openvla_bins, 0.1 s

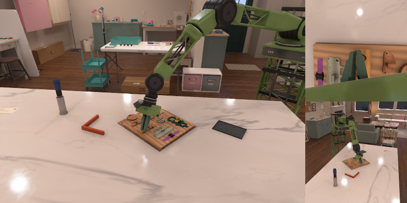R -45 146 963, -21 97 10, -86 -23 45, 6. Base. Camera 593, 0 -89 -45

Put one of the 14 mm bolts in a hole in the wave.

128 128 128 128 128 128 0 128 128 128
